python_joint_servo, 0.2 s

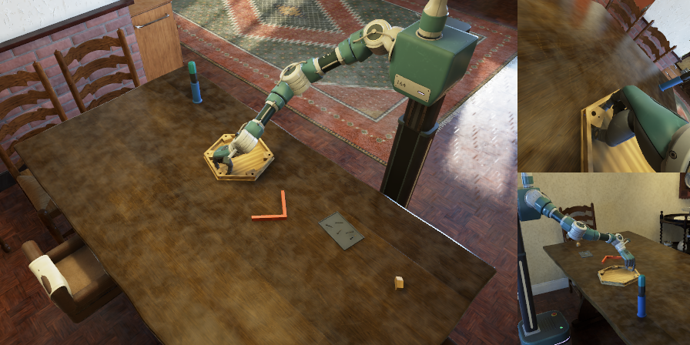R joints 42 43 -57 57 22 -70 99, 588 -455 790, 2 -1 -100, 27 -96 2, 22, tips 15 21 124, 15 71 125, 7 45 62, -10 43 56, -22 41 51. Torso joints 791. Base. Camera 1262 528 2011, -46 -52 -72, -73 68 -2
arm.servo_j([0.736, 0.747, -1.002, 0.997, 0.391, -1.215, 1.728])
arm.gripper.move(0.022)
arm.move_thumb(0.015, 0.021, 0.124)
arm.move_index(0.015, 0.071, 0.125)
arm.move_middle(0.007, 0.045, 0.062)
arm.move_ring(-0.010, 0.043, 0.056)
arm.move_little(-0.022, 0.041, 0.051)
torso.move(0.791)
base.move(0.000, 0.000, 0.000)

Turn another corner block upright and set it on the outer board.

arm.servo_j([0.740, 0.738, -1.003, 0.980, 0.389, -1.208, 1.724])
arm.gripper.move(0.007)
arm.move_thumb(0.016, 0.031, 0.123)
arm.move_index(0.016, 0.061, 0.124)
arm.move_ring(-0.010, 0.043, 0.055)
arm.move_little(-0.021, 0.041, 0.051)
